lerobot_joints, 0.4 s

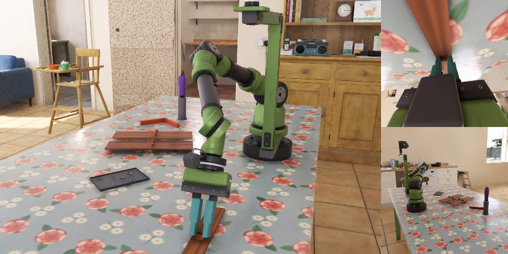R joints -52 62 54 83 -83 44 -156, 44 602 26, -2 47 -88, -100 -4 0, 17. Camera -163 1224 426, 33 -90 -27, -94 -35 0
{"j1.pos": -52.3, "j2.pos": 62.3, "j3.pos": 53.9, "j4.pos": 82.6, "j5.pos": -83.2, "j6.pos": 44.5, "j7.pos": -155.9, "grip.pos": 18}

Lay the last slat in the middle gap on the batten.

{"j1.pos": -48.8, "j2.pos": 56.5, "j3.pos": 56.4, "j4.pos": 86.1, "j5.pos": -79.8, "j6.pos": 47.2, "j7.pos": -156.7, "grip.pos": 0}
